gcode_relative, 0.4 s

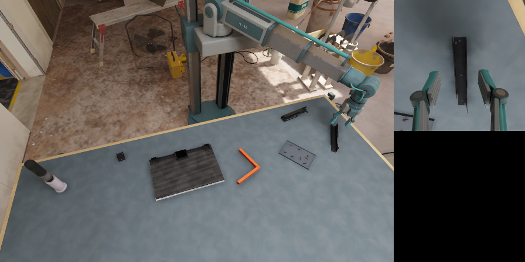R 704 418 79, 0 0 -100, 58 81 0, 53. Base. Camera 1178 -421 909, -59 14 -79, 26 96 -3

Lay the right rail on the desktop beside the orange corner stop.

G91 G1 X1.9 Y0.5 Z-32.8 A0.0 B0.0 C0.0 S52.7
